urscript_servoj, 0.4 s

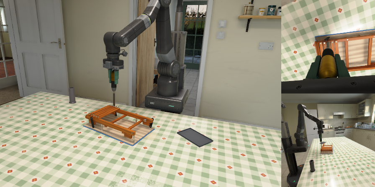R joints 23 25 95 0 61 -8, 424 -226 220, 0 0 -100, 27 96 0, 29. Torso joints 432. Base. Camera 1383 274 504, -90 -32 -31, -34 94 3
servoj([0.4036, 0.4302, 1.6540, 0.0009, 1.0571, -0.1324])
rq_move(187)
set_torso([0.432])
set_base([0.000, 0.000, 0.0000])

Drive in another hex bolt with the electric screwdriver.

servoj([0.4022, 0.4267, 1.6514, -0.0002, 1.0627, -0.1304])
rq_move(210)
set_base([0.000, 0.000, -0.0001])
